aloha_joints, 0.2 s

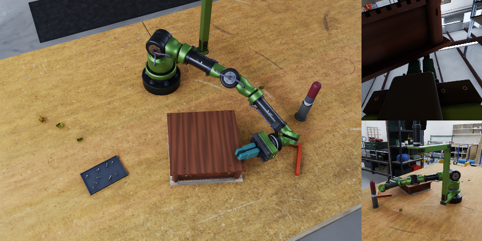R joints -42 94 -51 28 -90 142 -125, 515 89 105, 0 -99 14, 100 0 2, 10. Camera 943 -341 1097, -53 24 -81, 41 91 1
[-0.730, 1.649, -0.896, 0.493, -1.564, 2.485, -2.175, 0.11]

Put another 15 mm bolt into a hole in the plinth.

[-0.741, 1.626, -0.895, 0.517, -1.562, 2.471, -2.172, 0.24]
